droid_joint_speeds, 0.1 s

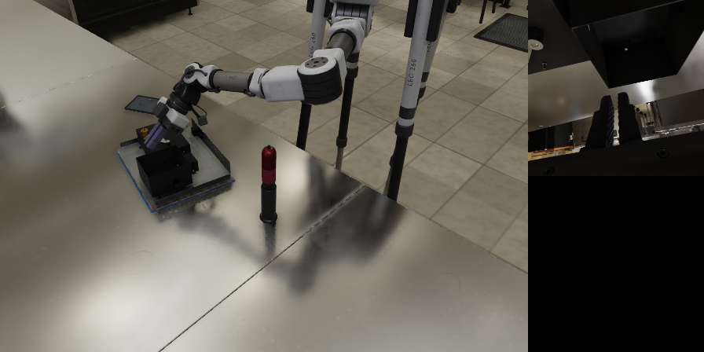R joints -21 90 105 112 143 64 96, 754 -323 129, 64 -30 -70, 42 91 -1, 7. Torso joints 663. Base. Camera 1404 508 856, -63 -44 -64, -57 82 0

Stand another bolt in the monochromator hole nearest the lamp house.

[-0.01, 0.00, 0.00, 0.00, 0.00, -0.02, 0.01, 0.92, 0.000, 0.002, -0.171, -0.01]
